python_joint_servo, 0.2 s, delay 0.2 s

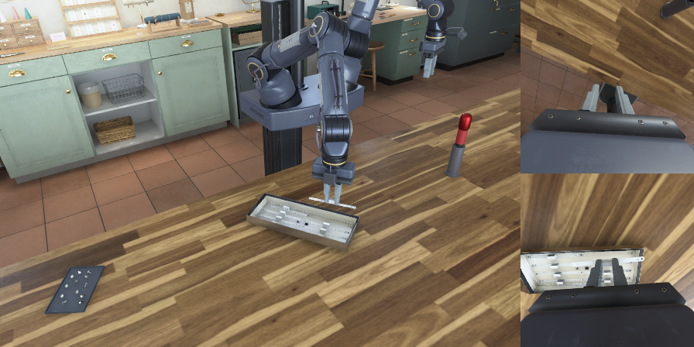R joints -16 69 -54 72 37 53 22, 579 -295 87, 0 0 -100, 81 58 0, 17. L joints -9 4 -26 116 -21 56 14, 343 341 272, 0 0 -100, 34 -94 0, 30. Torso joints 562. Base. Camera 1268 -883 742, -75 39 -53, 49 87 -6
right.servo_j([-0.275, 1.201, -0.935, 1.255, 0.646, 0.929, 0.389])
right.gripper.move(0.017)
left.servo_j([-0.156, 0.070, -0.460, 2.026, -0.368, 0.977, 0.246])
left.gripper.move(0.030)
torso.move(0.562)
base.move(0.000, 0.000, 0.000)

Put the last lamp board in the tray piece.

right.servo_j([-0.235, 1.258, -0.939, 1.219, 0.696, 0.906, 0.405])
right.gripper.move(0.014)
left.servo_j([-0.155, 0.072, -0.461, 2.028, -0.368, 0.973, 0.245])
torso.move(0.563)
